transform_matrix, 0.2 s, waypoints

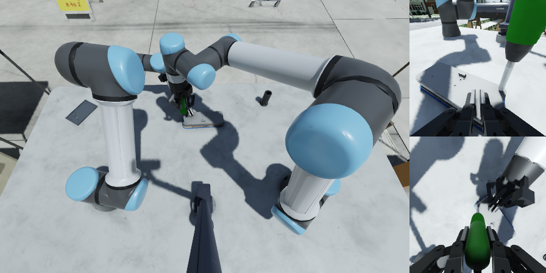R 407 90 208, 0 0 -100, 82 -57 0, 31. L 463 68 55, -77 -45 -45, -50 87 0, 7. Camera -96 -1 845, 46 -1 -89, -2 -100 0
right matrix: 0.570 0.822 0.003 0.407 0.822 -0.570 0.004 0.090 0.005 0.000 -1.000 0.208; gripper: 0.031
left matrix: -0.391 -0.500 -0.773 0.463 -0.227 0.866 -0.446 0.068 0.892 0.001 -0.452 0.055; gripper: 0.007

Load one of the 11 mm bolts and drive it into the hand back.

right matrix: 0.570 0.822 0.001 0.407 0.822 -0.570 0.006 0.090 0.006 -0.002 -1.000 0.206; gripper: 0.021
left matrix: -0.394 -0.500 -0.771 0.463 -0.229 0.866 -0.444 0.068 0.890 0.002 -0.456 0.053; gripper: 0.009
